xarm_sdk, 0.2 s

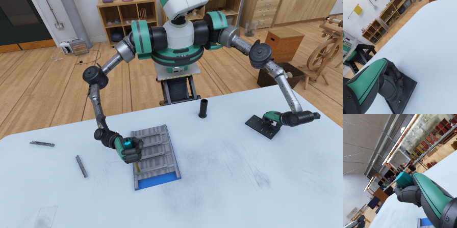R 617 -259 207, 17 98 4, 97 -18 19, 0, tips 36 65 102, 20 36 71, 5 34 71, -9 29 68, -20 28 67. L 509 381 4, -7 -4 -100, 100 -7 -6, 0, tips 17 -37 106, 18 -58 108, 7 -43 74, -10 -40 66, -22 -39 60. Base. Camera 956 -221 694, -70 12 -71, 21 98 -5
right.set_servo_cartesian([616.9, -259.5, 207.1, 78.4, -79.0, -178.5])
right.set_gripper_position(0)
right.move_thumb(36.3, 65.3, 101.8)
right.move_index(19.8, 35.8, 71.1)
right.move_middle(5.3, 34.1, 71.1)
right.move_ring(-8.6, 29.1, 68.1)
right.move_little(-20.1, 28.0, 67.2)
left.set_servo_cartesian([509.3, 381.4, 4.2, -176.3, 2.3, 86.3])
left.set_gripper_position(0)
left.move_thumb(17.4, -36.6, 106.3)
left.move_index(18.4, -57.7, 107.8)
left.move_middle(6.7, -42.9, 74.0)
left.move_ring(-9.6, -39.8, 66.1)
left.move_little(-21.6, -39.0, 59.7)
base.move(0.0, 0.0, 0.0)

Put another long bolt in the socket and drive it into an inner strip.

right.set_servo_cartesian([617.4, -260.0, 201.3, 74.4, -79.0, -174.6])
right.move_thumb(33.6, 74.0, 96.7)
right.move_index(21.6, 44.7, 54.0)
right.move_middle(4.7, 44.1, 55.1)
right.move_ring(-9.9, 40.1, 50.2)
right.move_little(-21.2, 39.9, 48.2)
left.set_servo_cartesian([510.4, 381.3, 2.2, -176.3, 2.2, 86.3])
left.set_gripper_position(2)
left.move_thumb(17.4, -37.2, 106.7)
left.move_index(18.2, -57.2, 108.1)
left.move_middle(6.6, -43.0, 74.2)
left.move_ring(-9.6, -39.8, 65.7)
left.move_little(-21.4, -38.9, 59.3)
base.move(0.1, 0.0, 0.0)
